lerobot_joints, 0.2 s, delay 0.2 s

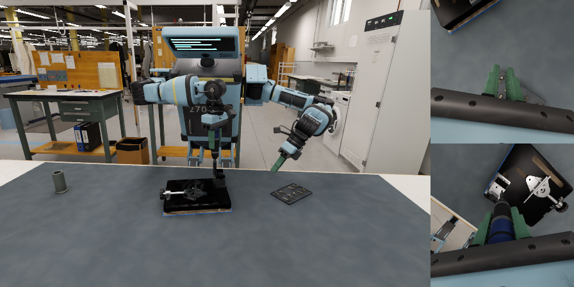R joints 117 1 -85 80 90 -95 19, 485 66 966, 0 0 -100, 86 -50 0, 31. L joints 80 69 -61 104 -78 70 -94, 471 306 864, 4 -51 -86, -85 44 -30, 13. Torso joints 406. Base. Camera 1337 122 1271, -94 -6 -33, -7 100 1
{"right_j1.pos": 117.4, "right_j2.pos": 1.1, "right_j3.pos": -84.6, "right_j4.pos": 80.0, "right_j5.pos": 89.8, "right_j6.pos": -95.5, "right_j7.pos": 19.2, "right_grip.pos": 28, "left_j1.pos": 80.0, "left_j2.pos": 68.6, "left_j3.pos": -61.2, "left_j4.pos": 104.2, "left_j5.pos": -77.9, "left_j6.pos": 70.2, "left_j7.pos": -93.6, "left_grip.pos": 12, "t1.pos": 406.4, "forward.pos": 0.0, "left.pos": 0.0, "turn_left.pos": 0.0}

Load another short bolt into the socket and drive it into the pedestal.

{"right_j1.pos": 116.8, "right_j2.pos": 1.0, "right_j3.pos": -84.9, "right_j4.pos": 79.9, "right_j5.pos": 89.4, "right_j6.pos": -95.1, "right_j7.pos": 19.2, "right_grip.pos": 0, "left_j1.pos": 85.4, "left_j2.pos": 63.3, "left_j3.pos": -67.4, "left_j4.pos": 96.4, "left_j5.pos": -98.7, "left_j6.pos": 82.3, "left_j7.pos": -107.7, "left_grip.pos": 12, "t1.pos": 407.2, "forward.pos": -0.1, "left.pos": 0.0, "turn_left.pos": 0.0}
